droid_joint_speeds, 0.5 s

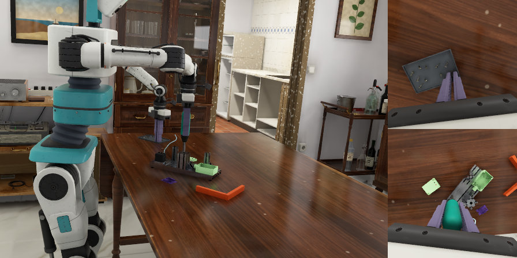R joints 91 -9 -101 70 -86 80 -102, 435 109 919, 1 0 -100, 0 -100 0, 37. L joints 63 87 -99 96 -96 55 50, 324 525 775, 0 0 -100, 64 -77 0, 7. Torso joints 401. Base. Camera 319 -1540 1292, 9 97 -21, 99 -8 7

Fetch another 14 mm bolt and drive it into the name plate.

[-0.01, 0.00, -0.01, 0.00, -0.01, -0.01, 0.00, 1.00, 0.02, 0.02, 0.02, 0.04, -0.01, 0.05, -0.01, 1.00, 0.000, 0.000, 0.000, 0.000]
